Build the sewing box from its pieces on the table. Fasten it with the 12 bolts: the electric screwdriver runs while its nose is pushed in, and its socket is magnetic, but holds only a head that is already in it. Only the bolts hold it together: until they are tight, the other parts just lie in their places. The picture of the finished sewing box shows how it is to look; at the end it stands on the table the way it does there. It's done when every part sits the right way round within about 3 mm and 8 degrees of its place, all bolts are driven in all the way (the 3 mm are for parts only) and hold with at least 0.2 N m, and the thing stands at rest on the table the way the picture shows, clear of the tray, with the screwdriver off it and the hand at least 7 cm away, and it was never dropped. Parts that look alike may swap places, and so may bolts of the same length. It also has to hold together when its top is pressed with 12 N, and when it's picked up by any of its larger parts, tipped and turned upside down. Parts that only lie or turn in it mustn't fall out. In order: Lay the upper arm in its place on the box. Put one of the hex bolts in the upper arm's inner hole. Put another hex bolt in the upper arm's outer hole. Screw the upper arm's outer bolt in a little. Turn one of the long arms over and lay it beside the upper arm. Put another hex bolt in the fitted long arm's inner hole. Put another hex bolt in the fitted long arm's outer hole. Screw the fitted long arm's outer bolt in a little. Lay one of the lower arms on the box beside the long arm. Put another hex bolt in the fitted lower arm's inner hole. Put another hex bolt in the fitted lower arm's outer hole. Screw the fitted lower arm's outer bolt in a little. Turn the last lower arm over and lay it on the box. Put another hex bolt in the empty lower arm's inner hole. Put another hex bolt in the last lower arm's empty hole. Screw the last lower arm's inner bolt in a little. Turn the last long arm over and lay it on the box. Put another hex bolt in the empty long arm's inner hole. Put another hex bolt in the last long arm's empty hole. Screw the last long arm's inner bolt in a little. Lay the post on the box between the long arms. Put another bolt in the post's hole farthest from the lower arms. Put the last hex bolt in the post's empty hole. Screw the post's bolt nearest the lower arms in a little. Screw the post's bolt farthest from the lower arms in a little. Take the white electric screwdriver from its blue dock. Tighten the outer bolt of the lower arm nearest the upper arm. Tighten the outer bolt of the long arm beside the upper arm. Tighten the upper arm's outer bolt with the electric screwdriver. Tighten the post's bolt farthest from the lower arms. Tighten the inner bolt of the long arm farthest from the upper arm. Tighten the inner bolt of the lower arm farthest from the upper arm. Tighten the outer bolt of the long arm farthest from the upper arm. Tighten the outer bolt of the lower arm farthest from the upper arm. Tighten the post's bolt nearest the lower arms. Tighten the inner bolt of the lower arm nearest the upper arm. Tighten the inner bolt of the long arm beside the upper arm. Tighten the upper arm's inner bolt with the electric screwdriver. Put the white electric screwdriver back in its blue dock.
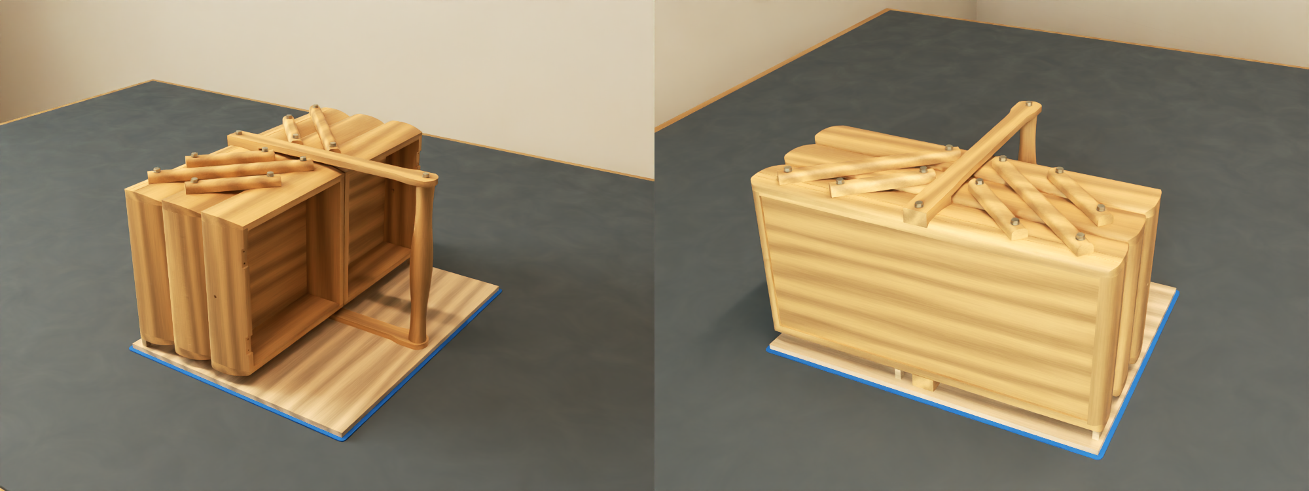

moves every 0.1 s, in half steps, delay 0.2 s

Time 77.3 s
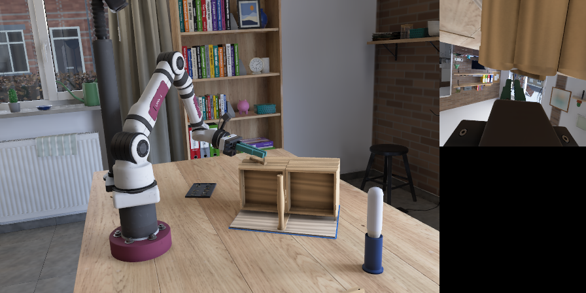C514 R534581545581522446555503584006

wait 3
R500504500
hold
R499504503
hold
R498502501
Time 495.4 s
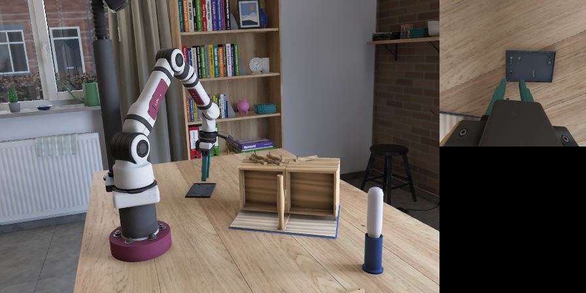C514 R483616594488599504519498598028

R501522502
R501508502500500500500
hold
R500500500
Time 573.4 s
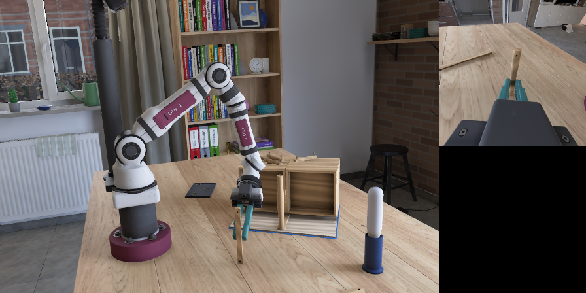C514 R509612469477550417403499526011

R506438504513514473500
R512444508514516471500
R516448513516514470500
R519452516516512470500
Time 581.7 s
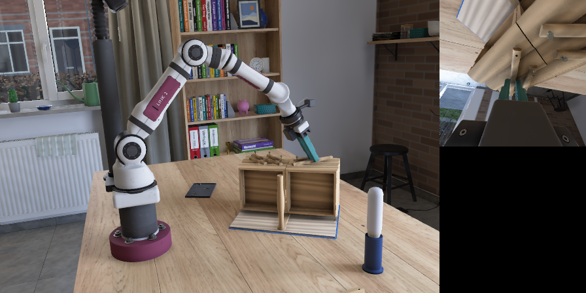C514 R574587545546587520459500591011

hold
hold
hold
hold
hold
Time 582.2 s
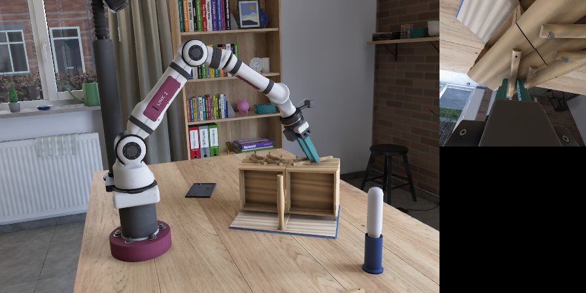C514 R574588545546587520459500591020

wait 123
R500498500
R500494500
R501484502
R499470503499496498500
R491464510496488495500
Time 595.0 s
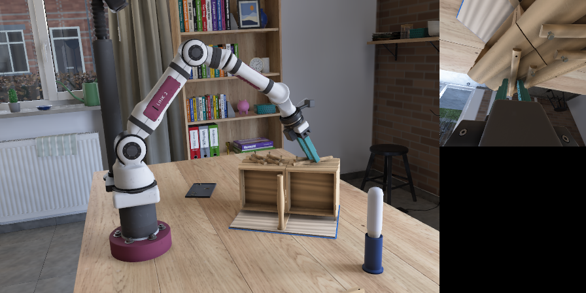C514 R574587545546587520459500591020

R477464524491476493500
R464470535487468494500
R453476540485466495500
R444482543488466496503
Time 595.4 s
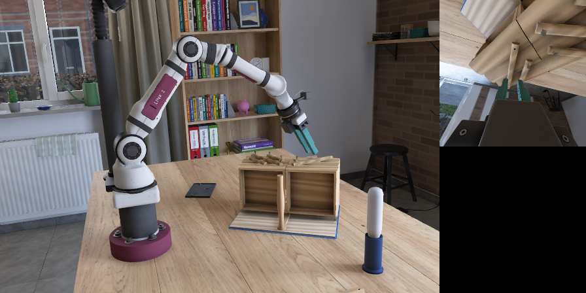C514 R572580547547586521451505587020

R439484547488464496500
R437488548489464498497
R439492547487462499500
R438498546487462499500
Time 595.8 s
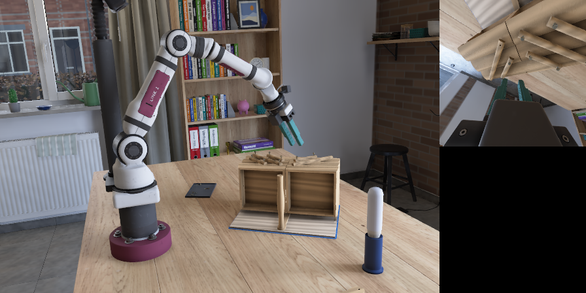C514 R561576556544586524432515571023

R434502545489464500500
R429504545489464500500
R429504543489462500500
R431504542489462500500
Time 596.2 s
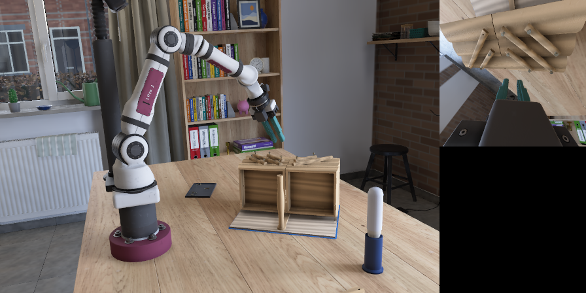C514 R548575566539588527416522549018

R432504541489462500500
R432506541489462500500
R432510540489462500500
R432514535489464500500
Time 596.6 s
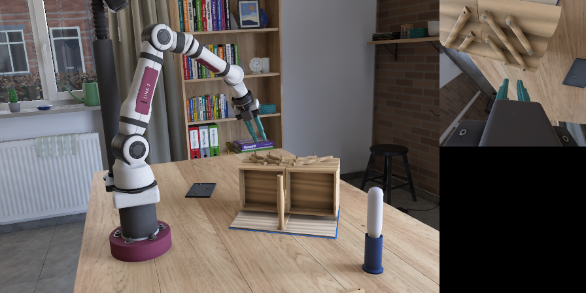C514 R533576575533590529406527523018

R431514533491464499500
R431514533491462499500
R434512530489462500500
R434514530489462500500
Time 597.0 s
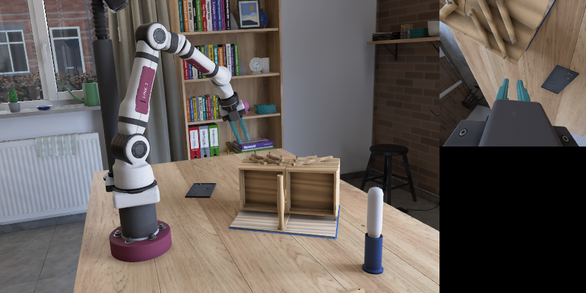C514 R519578583527592530405529495018

R434518530489462500500
R434522530489464500500
R437526527489464500500
R439530524489462500500
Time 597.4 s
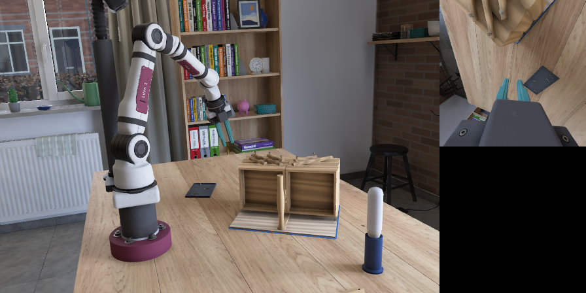C514 R505581589520594528410529467018

R440530521489462500500
R441530519490464502500
R443534520490464502500
R444540522487464501500
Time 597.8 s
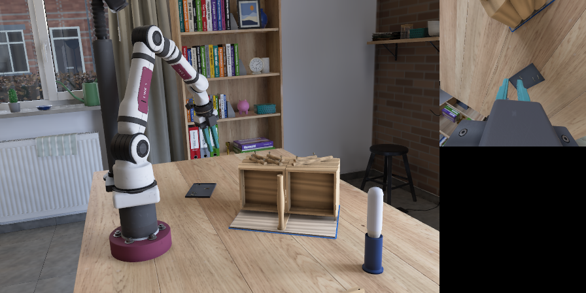C514 R492587594514596525423527442018

R445542519487464501500
R447548519486464501500
R452556519486464501500
R457564517484466502500
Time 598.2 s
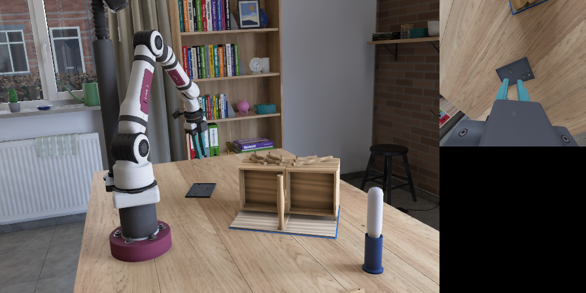C514 R481594599509598519441520422018

R464576512483468505500
R475584508483472505500
R486586503484478504500
R494574500488486503500
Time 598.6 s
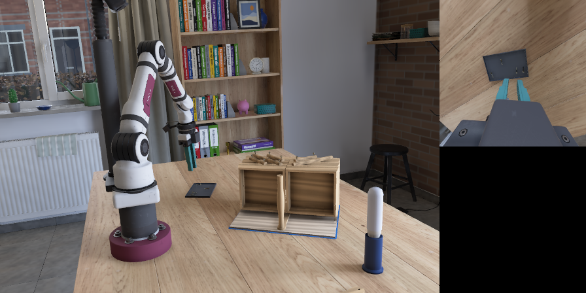C514 R471608602504600508462509408018

R496554500494492502500
R497532499
R500514500
R500504500500500500500
